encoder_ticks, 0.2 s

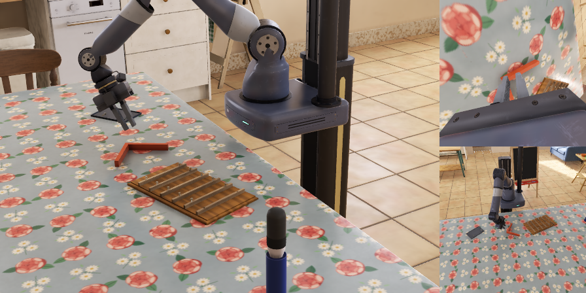R joints 23 58 75 15 74 90, 471 -115 69, -30 39 -87, -78 42 46, 16. Torso joints 499. Base. Camera 1001 1652 773, -39 -83 -40, -90 44 -3
2310,2704,2904,2219,2888,3077,16,499,0,0,2048

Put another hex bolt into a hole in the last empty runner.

2406,2710,2893,2278,2875,3024,16,499,0,0,2048
